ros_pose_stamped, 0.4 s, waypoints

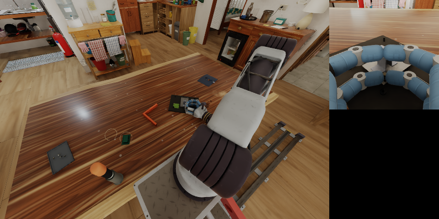R 629 -287 804, 99 7 -11, 7 -100 2, 0, tips 18 -7 129, 18 6 129, -18 9 131, -18 -8 131. Base. Head -34 50. Camera 277 147 1373, 53 -36 -77, -56 -83 0
pose: {position: {x: 0.6289, y: -0.2874, z: 0.8039}, orientation: {x: -0.745, y: -0.033, z: -0.666, w: 0.015}}
gripper: {position: 0.0000}
thumb: {thumb_x: 0.0185, thumb_y: -0.0072, thumb_z: 0.1294}
index: {index_x: 0.0184, index_y: 0.0064, index_z: 0.1294}
middle: {middle_x: -0.0184, middle_y: 0.0090, middle_z: 0.1307}
ring: {ring_x: -0.0184, ring_y: -0.0084, ring_z: 0.1305}
base: {forward: 0.0000, left: 0.0000, turn_left: 0.000}
head: {pan: -0.595, tilt: 0.873}

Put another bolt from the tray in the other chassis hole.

pose: {position: {x: 0.6289, y: -0.2874, z: 0.8013}, orientation: {x: -0.745, y: -0.033, z: -0.666, w: 0.015}}
thumb: {thumb_x: 0.0185, thumb_y: -0.0071, thumb_z: 0.1295}
index: {index_x: 0.0184, index_y: 0.0048, index_z: 0.1280}
middle: {middle_x: -0.0184, middle_y: 0.0049, middle_z: 0.1283}
ring: {ring_x: -0.0184, ring_y: -0.0047, ring_z: 0.1284}
